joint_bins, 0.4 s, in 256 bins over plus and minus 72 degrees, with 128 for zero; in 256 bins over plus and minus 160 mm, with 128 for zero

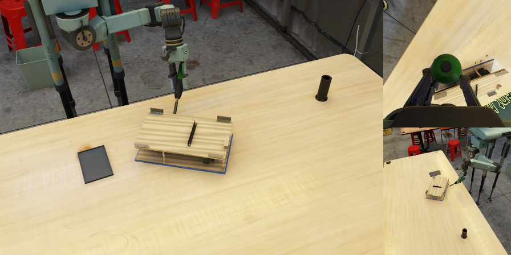R joints -108 85 68 119 86 93 38, 556 317 866, 32 -2 -95, 71 66 23, 30. Torso joints 560. Base. Camera 1669 -11 1713, -69 23 -68, 34 94 -3

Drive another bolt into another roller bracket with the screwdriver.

112 110 131 144 147 108 168 3 128 128 128 128
